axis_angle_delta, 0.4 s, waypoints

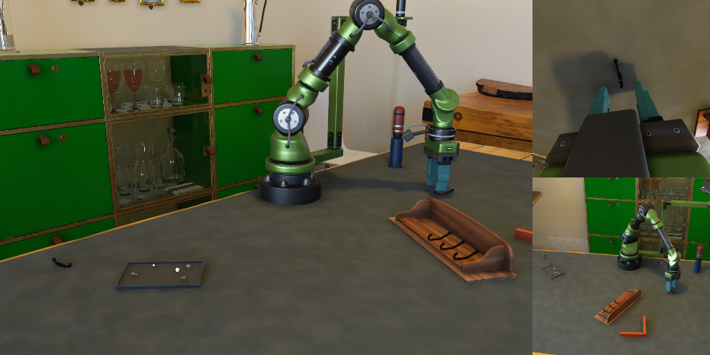R 268 290 32, 0 -1 -100, 81 -59 0, 44. Camera 920 -933 443, -71 65 -29, 68 74 0

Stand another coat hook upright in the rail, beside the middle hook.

position: 0.1 -0.1 -1.5; gripper: 1.8
